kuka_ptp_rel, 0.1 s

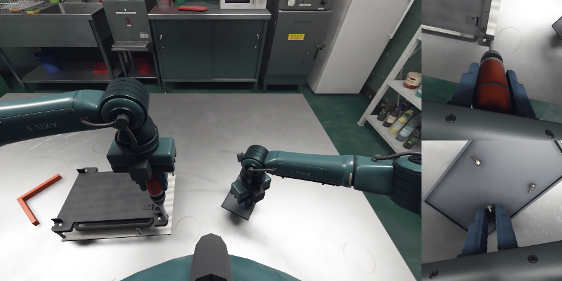R joints 63 28 -96 85 -112 72 34, 442 -118 775, -3 -2 -100, 48 -88 0, 12. L joints 82 41 -83 122 -95 95 83, 363 124 1001, 1 0 -100, 3 -100 0, 34. Torso joints 444. Base. Head 0 44. Camera 111 0 1376, 72 0 -69, 0 -100 0

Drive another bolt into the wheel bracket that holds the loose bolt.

R: GRIP(14.0)
L: PTP_REL {A1 -0.07, A2 0.00, A3 -0.05, A4 0.00, A5 -0.09, A6 -0.05, A7 0.00}
L: GRIP(24.1)
